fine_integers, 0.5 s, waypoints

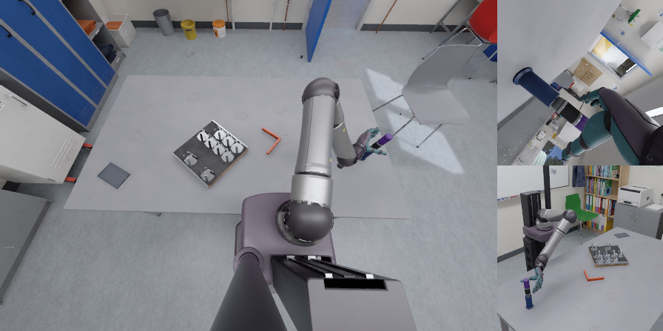R 440 -468 155, -2 -100 -9, 99 0 -14, 96, tips 15 -12 123, 21 104 125, 4 106 125, -12 107 122, -28 104 102. Base. Camera 3 153 840, 41 1 -91, 1 -100 0
44037,-46823,15514,12167,13812,-12735,9600,1513,-1226,12300,2090,10447,12464,419,10630,12500,-1218,10662,12183,-2791,10414,10234,0,0,0

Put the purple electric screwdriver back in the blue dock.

44122,-42431,16246,12177,13800,-12765,9600,1522,-1252,12264,2085,10536,12434,423,10649,12497,-1221,10658,12187,-2791,10484,10223,-8,9,1
